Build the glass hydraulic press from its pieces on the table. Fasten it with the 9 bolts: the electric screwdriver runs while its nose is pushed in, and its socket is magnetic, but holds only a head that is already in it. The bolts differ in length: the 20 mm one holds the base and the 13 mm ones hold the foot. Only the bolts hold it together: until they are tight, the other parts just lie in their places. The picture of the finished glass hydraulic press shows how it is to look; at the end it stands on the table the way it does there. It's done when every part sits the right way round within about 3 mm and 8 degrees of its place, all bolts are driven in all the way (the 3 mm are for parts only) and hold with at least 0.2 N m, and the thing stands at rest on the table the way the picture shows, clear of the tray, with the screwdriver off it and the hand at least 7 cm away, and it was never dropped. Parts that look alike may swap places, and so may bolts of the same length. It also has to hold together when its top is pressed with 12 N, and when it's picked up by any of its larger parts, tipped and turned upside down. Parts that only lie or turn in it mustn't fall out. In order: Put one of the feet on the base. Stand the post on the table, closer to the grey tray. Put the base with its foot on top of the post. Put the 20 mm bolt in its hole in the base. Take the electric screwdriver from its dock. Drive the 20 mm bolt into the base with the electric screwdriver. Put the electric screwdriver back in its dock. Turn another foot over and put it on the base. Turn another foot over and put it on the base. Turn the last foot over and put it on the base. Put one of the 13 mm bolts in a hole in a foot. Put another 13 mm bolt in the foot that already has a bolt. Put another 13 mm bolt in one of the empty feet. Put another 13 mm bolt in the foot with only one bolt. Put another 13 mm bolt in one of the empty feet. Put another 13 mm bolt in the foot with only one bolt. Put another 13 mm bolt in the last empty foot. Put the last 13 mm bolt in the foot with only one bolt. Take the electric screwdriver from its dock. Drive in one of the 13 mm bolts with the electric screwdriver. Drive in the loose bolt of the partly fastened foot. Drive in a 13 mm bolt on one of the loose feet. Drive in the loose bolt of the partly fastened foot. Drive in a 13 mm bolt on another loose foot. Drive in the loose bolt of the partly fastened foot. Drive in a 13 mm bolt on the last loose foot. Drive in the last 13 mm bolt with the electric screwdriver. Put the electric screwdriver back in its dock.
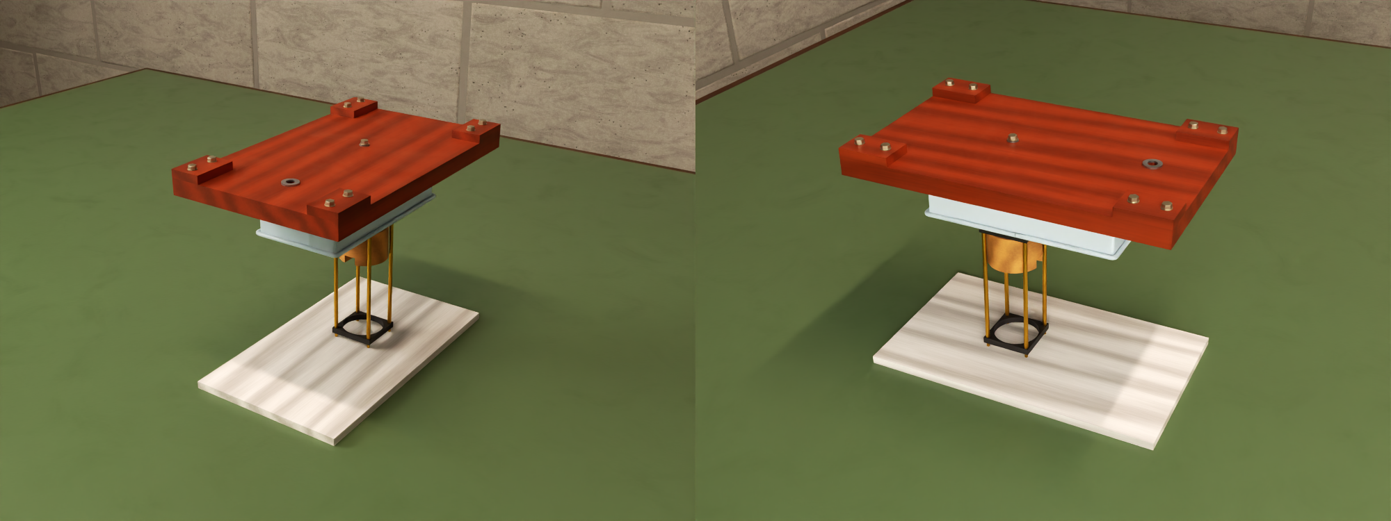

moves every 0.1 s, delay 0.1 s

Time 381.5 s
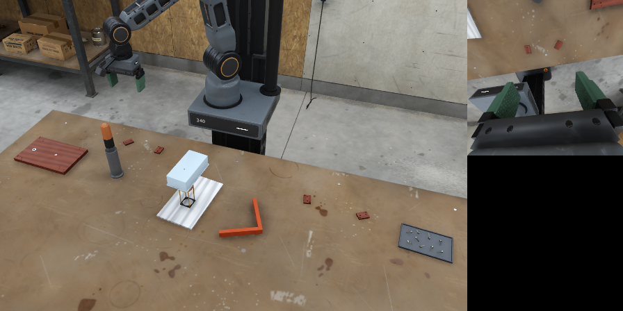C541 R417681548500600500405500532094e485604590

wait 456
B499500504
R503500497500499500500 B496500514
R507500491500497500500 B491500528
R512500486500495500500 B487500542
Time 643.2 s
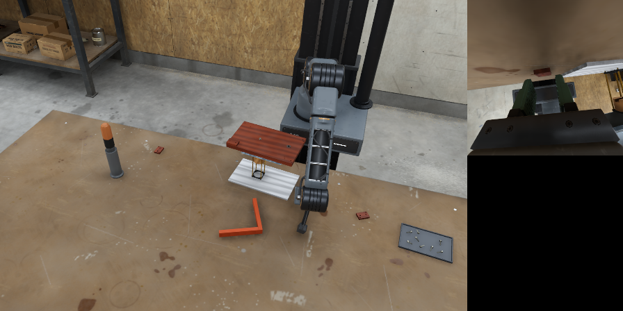C541 R568742480510567573401500514035e572649503

R500505500
R499506500
R499506500
R500504500
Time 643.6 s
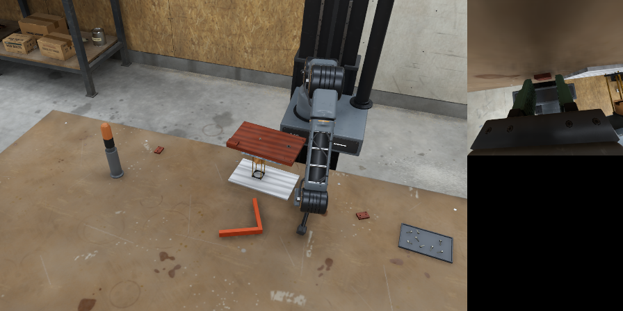C541 R567744480510567573401500514035e572650502

hold
R500500500501500500465
hold
R500500500500500500500
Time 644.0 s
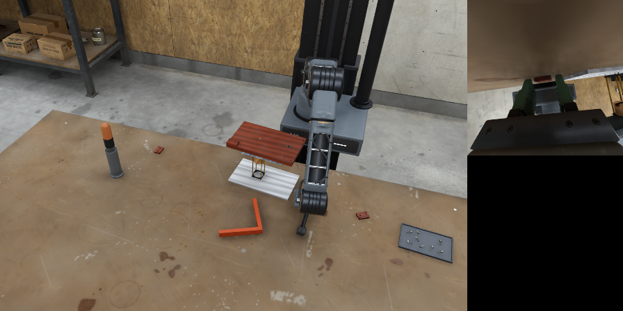C541 R567744480510567574401500514035e572651502

hold
hold
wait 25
R500499500
R500496499
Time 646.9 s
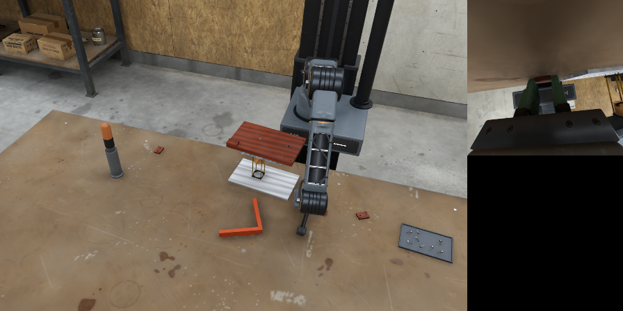C541 R567744480510567574401500514023e572651502

R500493499
R500490500
R501490499499501502500
R501491496497503504500
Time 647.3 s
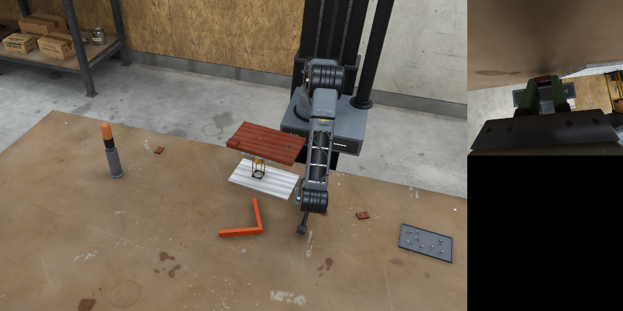C541 R567742479510567574401500514023e572649503

R501492493495504507500
R501492491493505509500
R502493490492506510500
R503494489491507511500
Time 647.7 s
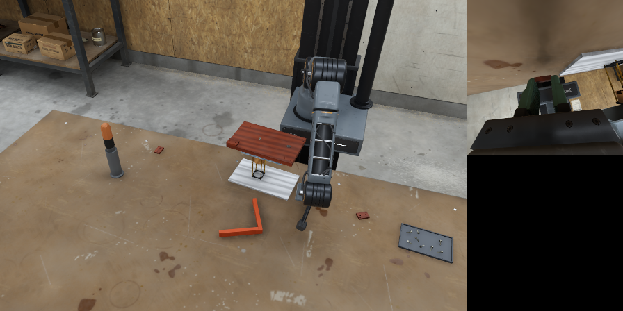C541 R568738477507573568402492520023e574645505

R503495488490507512500
R503495487490508512500
R502495486490508513500
R502496486489508513500
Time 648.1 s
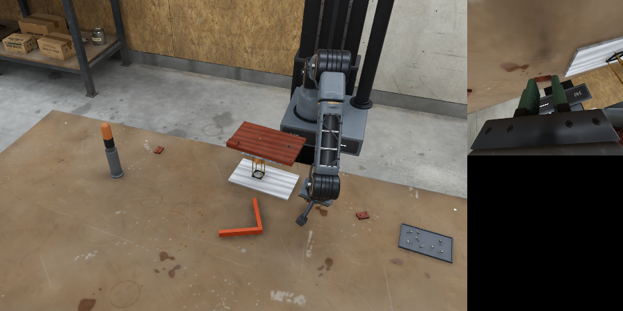C541 R569736472501582557408479532023e576640507

R503496486489508513500
R502497486489509512500
R502498486488508512500
R502499487488508513500
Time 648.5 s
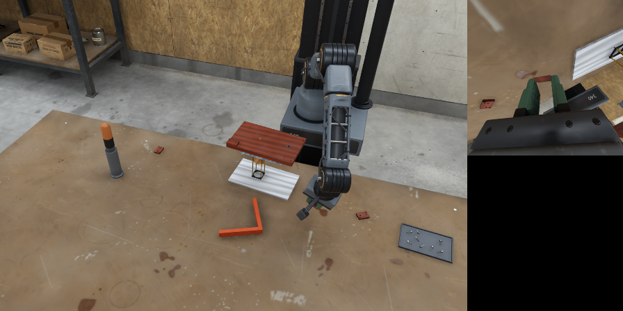C541 R570734466491589544418468547023e579636509

R502499488488509513500
R502499487488509512500
R502499487488508511500
R502500488488508511500
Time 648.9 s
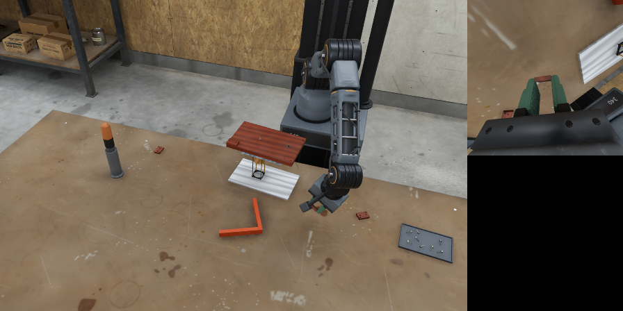C541 R571734460478593530431464563023e583634511

R502501489487509511500
R502501489487509511500
R501501489487508511500
R500502490487508511500
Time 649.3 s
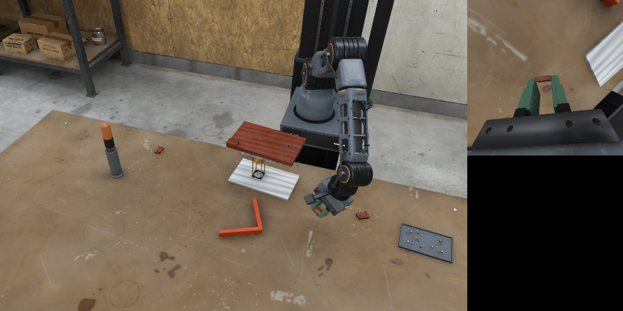C541 R572734455466593516446467578023e586633512

R500503491487508510500
R501503491487508510500
R500503492487508510500
R500503493487507509500
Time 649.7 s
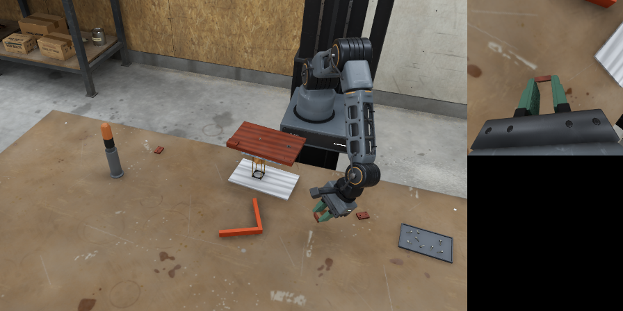C541 R572735451453588504461476589023e590634511

R499504494487507508500
R499504495488506508500
R499505496489506507500
R500505496490505506500
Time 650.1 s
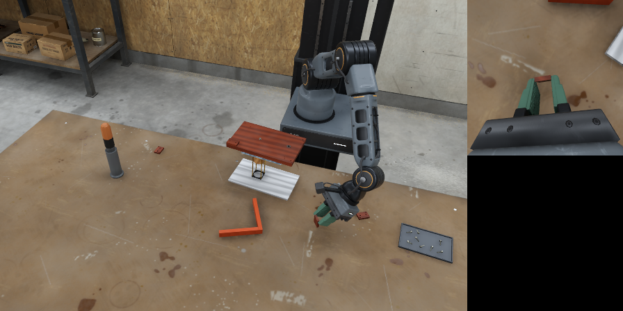C541 R571737448442581493473489596023e592635510

R500506497492504505500
R500506498493503504500
R499507499
R499508500
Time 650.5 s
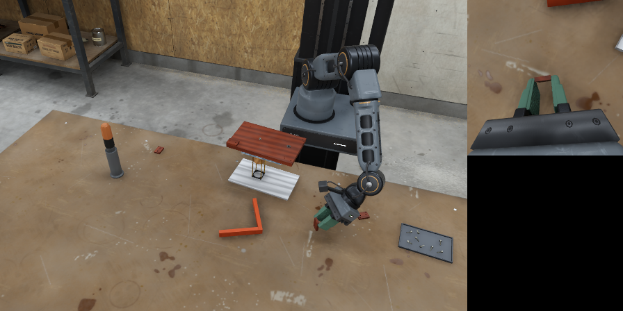C541 R571739447436575487480499598023e595638509

R500505500
hold
R500500500
hold
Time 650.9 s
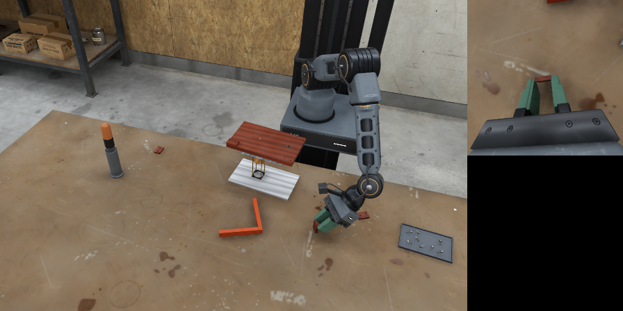C541 R571741447435575487480500598023e595639508

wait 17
R500501500
R500502500
R500504500
R500504500
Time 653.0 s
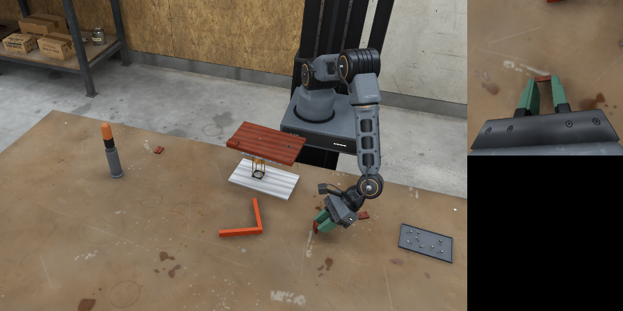C541 R571742447435575487480500598023e595640508

R500503500
hold
hold
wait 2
R500500500500501501514
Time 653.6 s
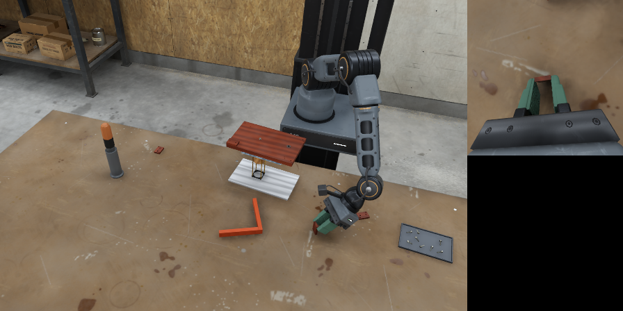C541 R571743447435575487480500598023e595641507

R500500500500501501513
R500500500500500500500
hold
hold
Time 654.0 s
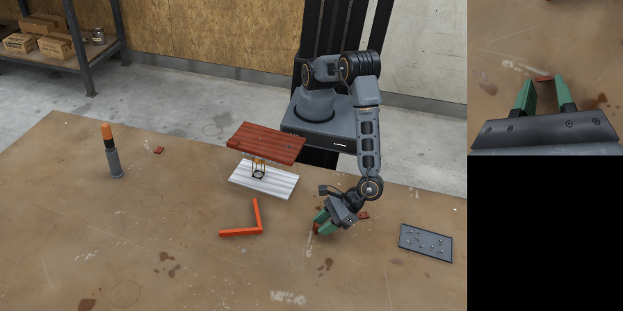C541 R571743447435575487480500598037e595641507

hold
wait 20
R500500500500500497500
R500499500501500493500
R498499500503500489500
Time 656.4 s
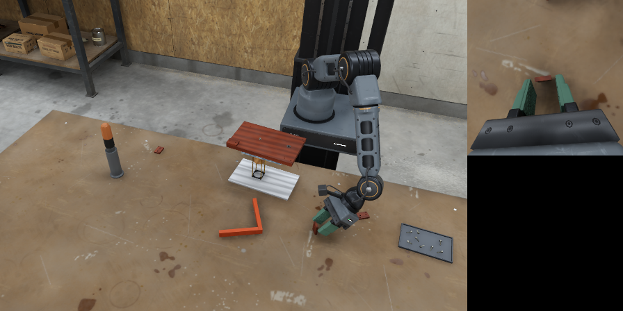C541 R571743447436576487480500598036e595640507

R497500500504500485500
R497499499503501482500
R498499499503501481500
R498499499503500482500
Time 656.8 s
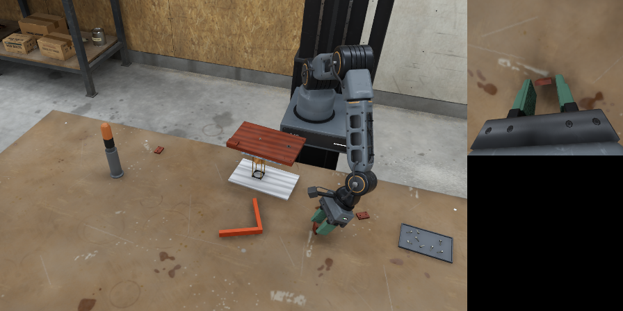C541 R570743447453588491481500598036e589637509

R498499499504500482500
R497499499504500481500
R497500500503500481500
R498500500503500482500
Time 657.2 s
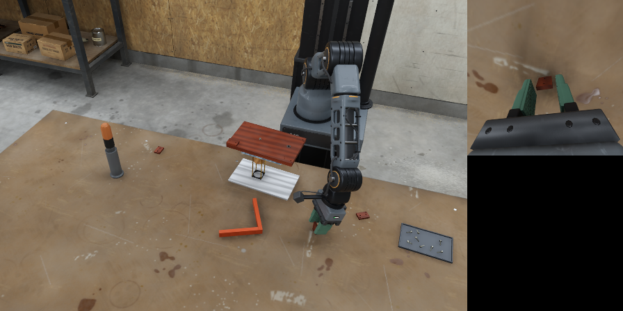C541 R570742446478597496481500598036e582635510

R498500500504500482500
R498500499504500482500
R497501500504501481500
R498500499503501481500
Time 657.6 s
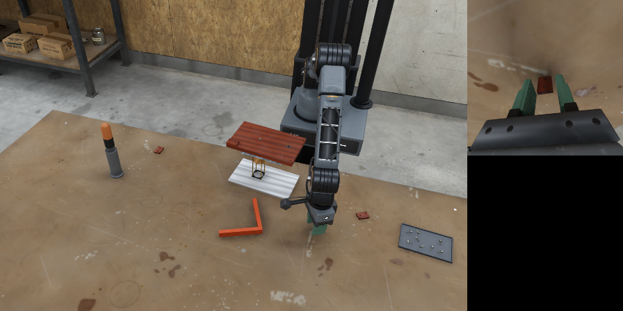C541 R569742446505600501481500598036e575637509

R498501499503500481500
R498501499503500482500
R497501500504500482500
R498500500504500481500
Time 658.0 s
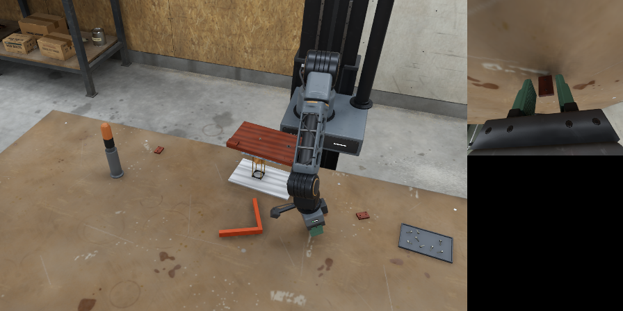C541 R568743446528596505482500598036e568642507

R498501500503501481500
R498501500503501482500
R497501500503500482500
R497502499503500484500
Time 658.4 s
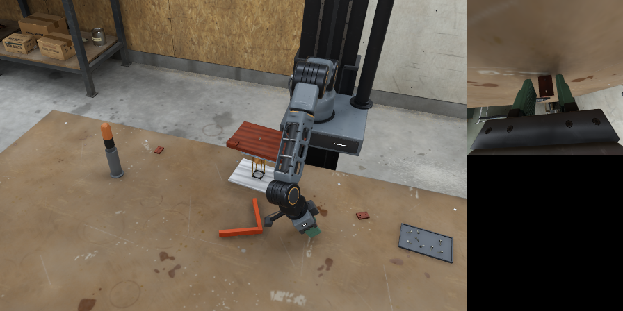C541 R567743446556582510483500598036e561651505

R498502500503500487500
R500501500502500492500
R500500500
hold
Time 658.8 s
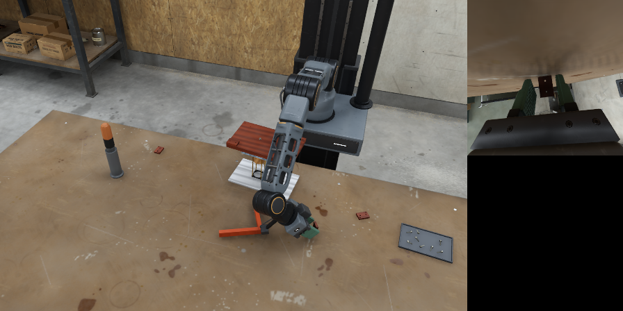C541 R566744446570570513482500598036e556659503

hold
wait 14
R500500500500500499464
hold
hold
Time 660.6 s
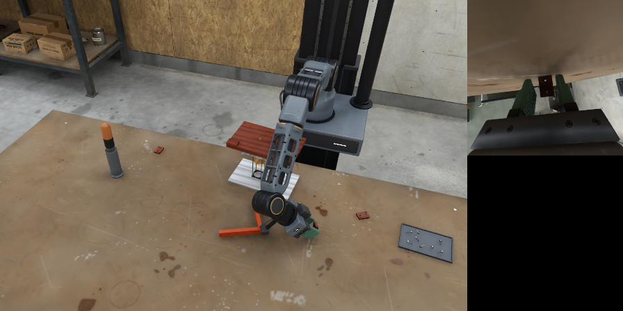C541 R566743446571569513482500598036e556659503

R500500501
hold
hold
hold
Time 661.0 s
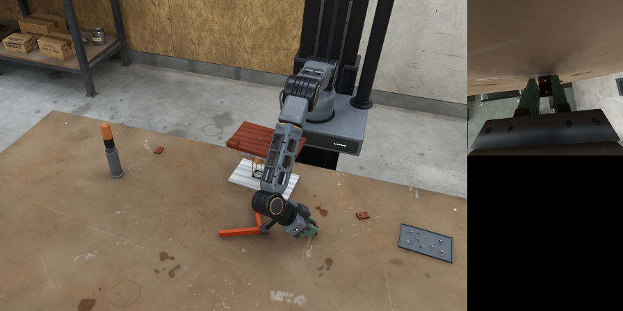C541 R566743446571569513482500598023e556659503

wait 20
R500497500
R500494500
R500490500
R500488500
R498486500501501503500
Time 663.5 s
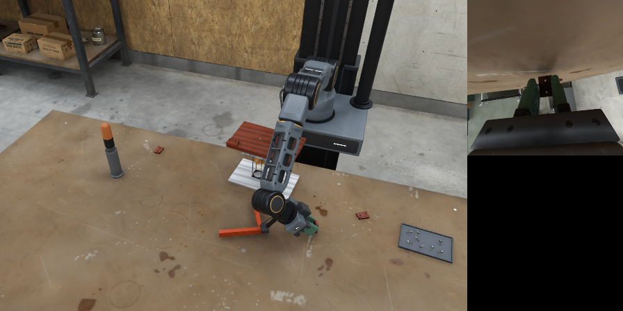C541 R566741446571569513482500598023e556658504

R497483501502502507500
R496481502502502510500
R495480502502503512500
R494480503503504513500
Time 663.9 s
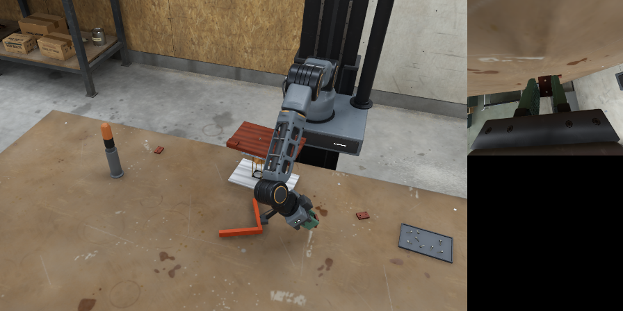C541 R565734446565575512485497599023e558650506

R494479505503504515500
R493478506503504516500
R493477506503504517500
R492478508503505518500
